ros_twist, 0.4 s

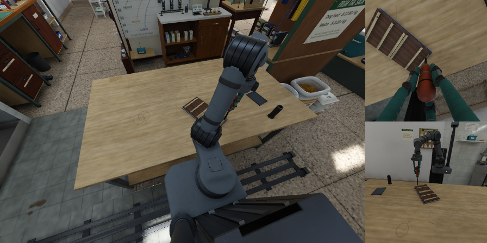R 405 -288 191, 0 0 -100, 32 -95 0, 33. Base. Camera 8 148 756, 54 -16 -83, -29 -96 0

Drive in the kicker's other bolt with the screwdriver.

twist: {linear: {x: 0.000, y: 0.002, z: -0.004}, angular: {x: 0.00, y: 0.00, z: 0.00}}
gripper: {position: 0.000}
cmd_vel: {linear: {x: 0.000, y: 0.000}, angular: {z: 0.000}}
